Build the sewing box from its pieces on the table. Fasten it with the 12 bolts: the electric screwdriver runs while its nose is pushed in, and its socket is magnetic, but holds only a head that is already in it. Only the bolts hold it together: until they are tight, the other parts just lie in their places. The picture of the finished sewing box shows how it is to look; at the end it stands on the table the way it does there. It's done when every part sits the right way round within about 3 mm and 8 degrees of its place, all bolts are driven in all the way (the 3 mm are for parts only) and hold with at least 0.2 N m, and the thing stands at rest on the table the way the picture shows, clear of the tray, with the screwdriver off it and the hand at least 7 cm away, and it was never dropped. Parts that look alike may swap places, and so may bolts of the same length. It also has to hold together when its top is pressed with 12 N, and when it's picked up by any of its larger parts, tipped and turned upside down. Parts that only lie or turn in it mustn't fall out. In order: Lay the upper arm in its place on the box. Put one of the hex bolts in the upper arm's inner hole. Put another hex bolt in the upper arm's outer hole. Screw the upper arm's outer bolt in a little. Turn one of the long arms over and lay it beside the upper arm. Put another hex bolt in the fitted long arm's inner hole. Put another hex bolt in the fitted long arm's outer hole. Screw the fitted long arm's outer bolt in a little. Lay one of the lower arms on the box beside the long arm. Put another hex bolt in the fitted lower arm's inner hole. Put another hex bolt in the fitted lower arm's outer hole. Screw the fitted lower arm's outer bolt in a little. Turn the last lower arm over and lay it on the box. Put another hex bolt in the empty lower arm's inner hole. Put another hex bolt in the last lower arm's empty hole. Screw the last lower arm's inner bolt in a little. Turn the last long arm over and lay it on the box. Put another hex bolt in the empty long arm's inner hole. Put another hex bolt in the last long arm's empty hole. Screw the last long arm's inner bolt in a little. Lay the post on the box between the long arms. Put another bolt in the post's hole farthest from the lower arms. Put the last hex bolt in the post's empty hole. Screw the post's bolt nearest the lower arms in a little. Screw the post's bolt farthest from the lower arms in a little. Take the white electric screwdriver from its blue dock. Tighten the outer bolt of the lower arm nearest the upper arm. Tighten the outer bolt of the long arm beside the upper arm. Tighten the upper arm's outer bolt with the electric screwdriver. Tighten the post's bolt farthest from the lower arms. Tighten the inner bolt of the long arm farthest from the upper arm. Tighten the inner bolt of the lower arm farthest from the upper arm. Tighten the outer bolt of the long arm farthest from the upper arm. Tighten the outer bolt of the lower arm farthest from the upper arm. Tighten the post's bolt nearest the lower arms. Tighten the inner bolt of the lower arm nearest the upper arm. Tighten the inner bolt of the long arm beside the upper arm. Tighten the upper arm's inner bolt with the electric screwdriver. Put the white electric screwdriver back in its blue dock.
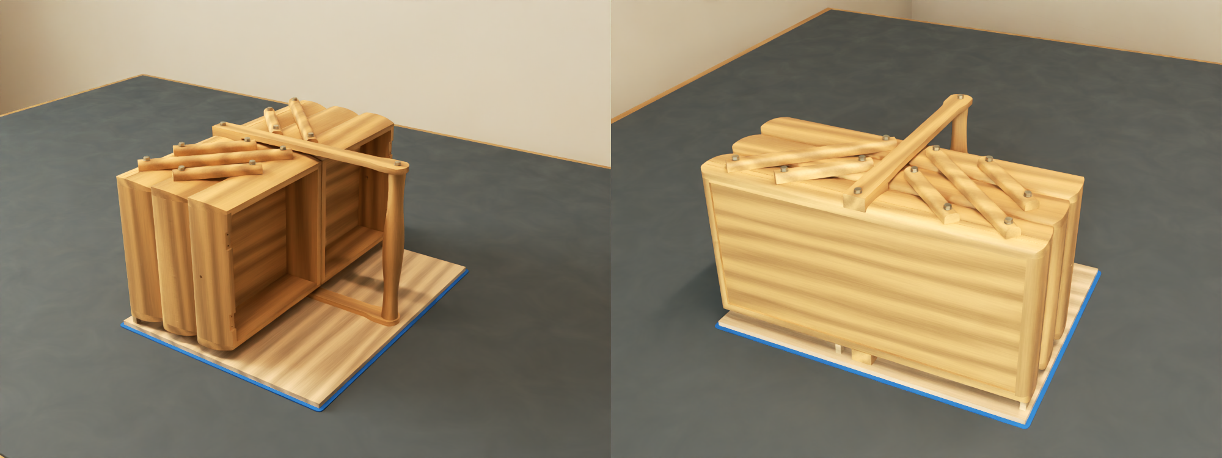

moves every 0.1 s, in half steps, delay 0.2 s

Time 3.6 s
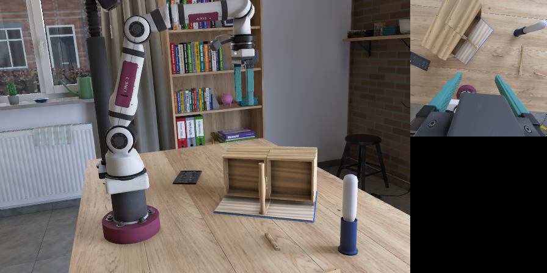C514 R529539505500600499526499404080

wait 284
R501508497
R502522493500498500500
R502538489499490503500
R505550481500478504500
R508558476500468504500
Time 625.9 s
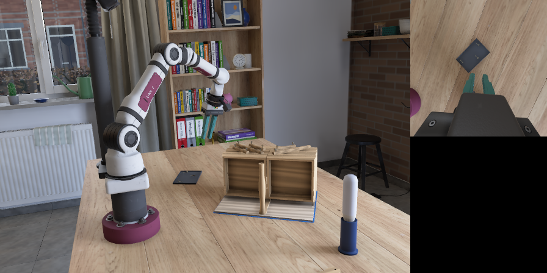C514 R499587600475595517584513553018

R477530518504466488500
R479534517503464490500
R479536517503462490500
R479540517503462490500
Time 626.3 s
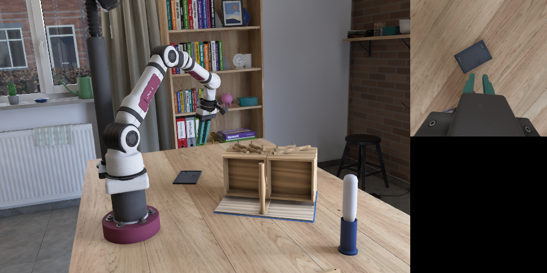C514 R493594605480597513566503575018

R482546514503464490500
R484550513501464491500
R485558510501464491500
R487566510499464492500
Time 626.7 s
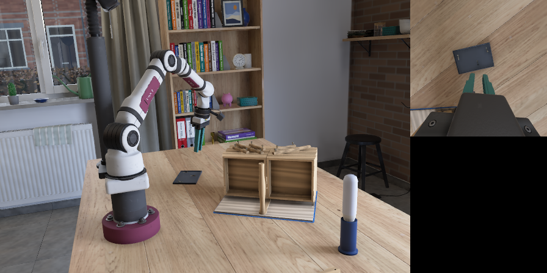C514 R489603608484598509542499591018

R491572506498468494500
R498570501498472494500
R499558498499482496500
R499540498499490498500
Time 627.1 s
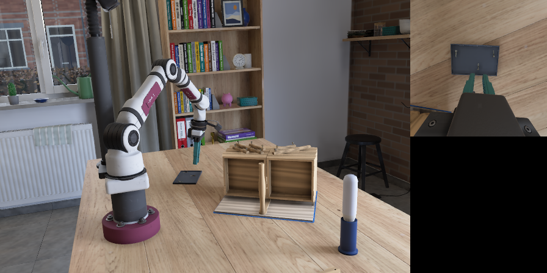C514 R487617610487599503518499598018

R500520500
R500508500
hold
hold
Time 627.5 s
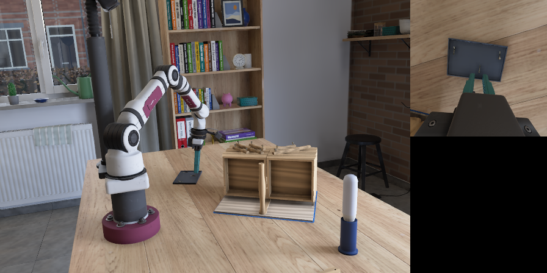C514 R487625609488599501511500599018

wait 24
R500500500500500500492
R499508503
R497518503
R499522503
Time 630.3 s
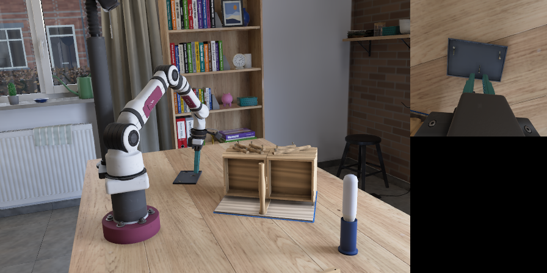C514 R487625609488599502512500599018

R501518502
R500512500
R500508500
hold
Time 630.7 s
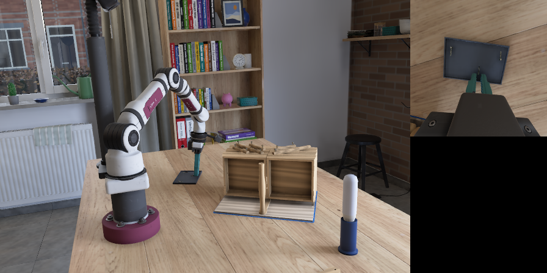C514 R487628610488599502512500599010

R500502500
R500502500500500500490
hold
hold
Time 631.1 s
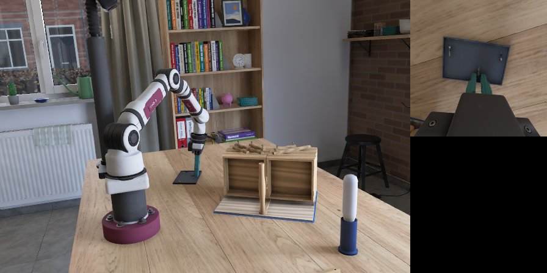C514 R487630610488599502512500599010

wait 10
R500500500
R500482500
R500460500501498497500
R504434499501496491500
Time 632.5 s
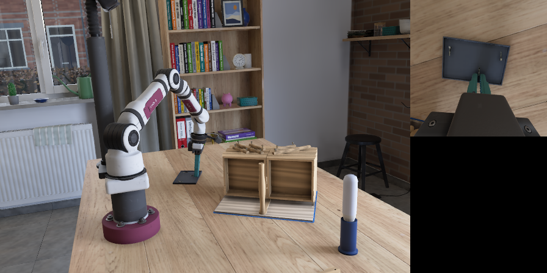C514 R487630610488599502512500599006

R507416495500494485500
R519406488498496477500
R531406481496500474500
R550414474494504472500
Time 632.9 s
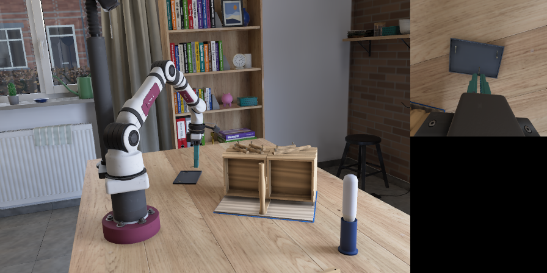C514 R488617610494600503509498600006

R567424467490508469500
R578434463488512468500
R582440457488514468500
R583446455488516468500
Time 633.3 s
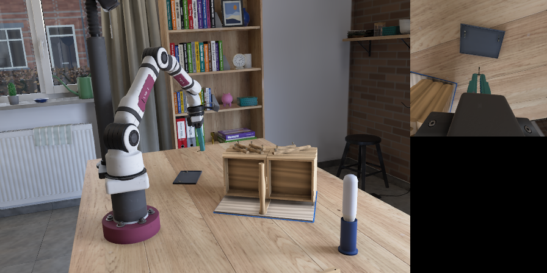C514 R497599604514599500511499599006

R584454452487518466500
R585458449485520467500
R584462446486520469500
R584466441486520469500
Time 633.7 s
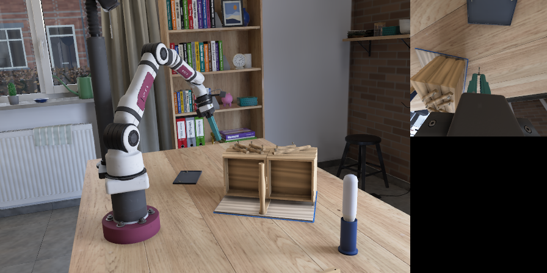C514 R514588595534593489522503597006

R584468441486520469500
R584474441486522469500
R584478439486522469500
R581482438484520470500
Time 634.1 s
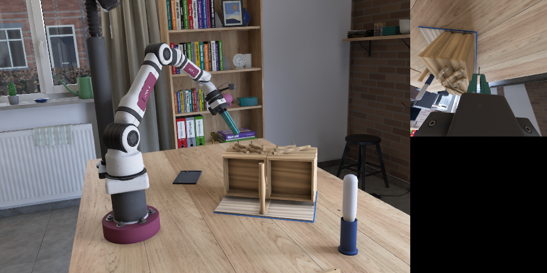C514 R530581585549584476535506594006

R577484440484520470500
R575486440484520470500
R575490439485520467500
R572492437485518467500
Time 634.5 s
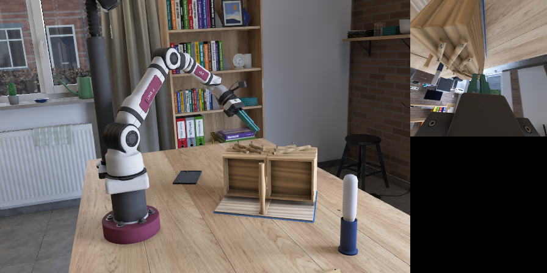C514 R549576571561568458552506585006

R567492440484516470500
R563496441484516470500
R562502444483514468500
R553506449485510472500
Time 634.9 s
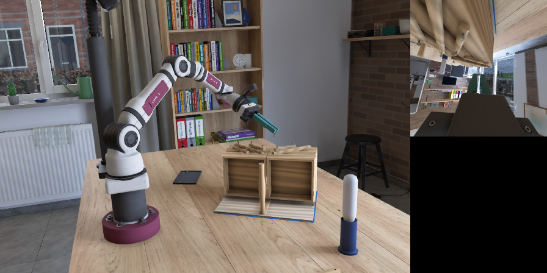C514 R563574558566549443564503577006

R541508456487508477500
R526510468490504485500
R516514481492502490500
R509510490
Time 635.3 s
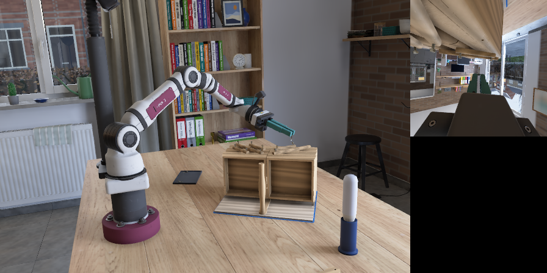C514 R574575547569529434570497571006

R503504497
hold
hold
hold
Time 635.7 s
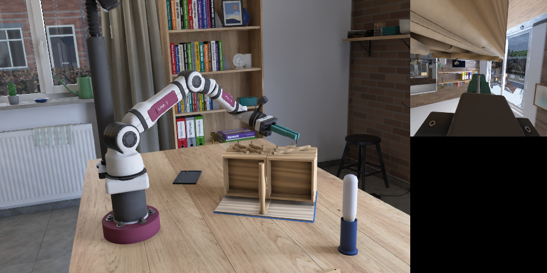C514 R577577545569524432571497571006

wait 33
R505502502
R519504510
R532508515
R535506518
R533504517
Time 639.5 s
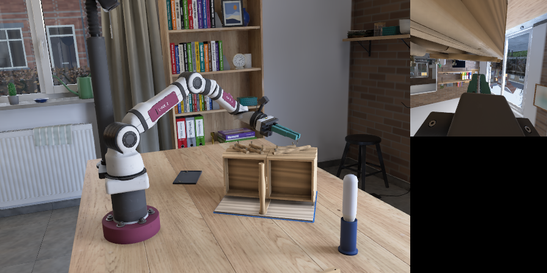C514 R578577545569524432571497571006

R527502515
R521504511
R516506507
R510508505
